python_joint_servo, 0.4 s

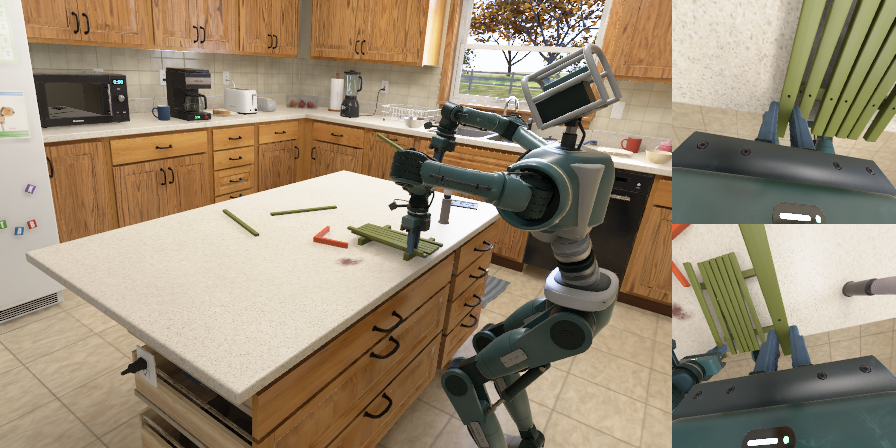R joints 109 36 -88 100 -82 96 -116, 473 -136 275, 18 0 -98, 0 -100 0, 17. L joints 102 34 -118 113 -90 66 -107, 398 126 54, 1 0 -100, -6 -100 0, 17. Torso joints 320. Base. Camera -206 1405 630, 55 -76 -34, -80 -60 6
right.servo_j([1.899, 0.630, -1.532, 1.744, -1.430, 1.677, -2.020])
right.gripper.move(0.017)
left.servo_j([1.780, 0.596, -2.063, 1.978, -1.566, 1.159, -1.861])
left.gripper.move(0.017)
torso.move(0.320)
base.move(0.000, 0.000, 0.000)

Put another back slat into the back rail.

right.servo_j([1.899, 0.631, -1.531, 1.745, -1.431, 1.676, -2.018])
right.gripper.move(0.000)
left.servo_j([1.766, 0.592, -2.070, 1.974, -1.584, 1.148, -1.855])
left.gripper.move(0.000)
